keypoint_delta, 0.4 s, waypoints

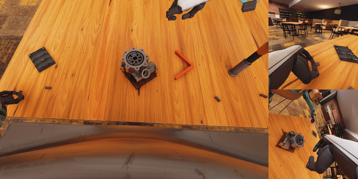R 151 309 404, -10 93 36, -98 -3 -19, 10, tips 17 30 107, 18 64 108, 7 44 74. L -551 573 228, 25 71 66, 94 0 -35, 1, tips 18 -35 106, 19 -56 108, 6 -45 63. Base. Head 3 66. Camera 593, 0 92 40, 100 0 0

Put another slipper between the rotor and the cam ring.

R500500499496500501505500503i500500500m500500499 L531472523512516472522517473t501495498i501505497m500500500
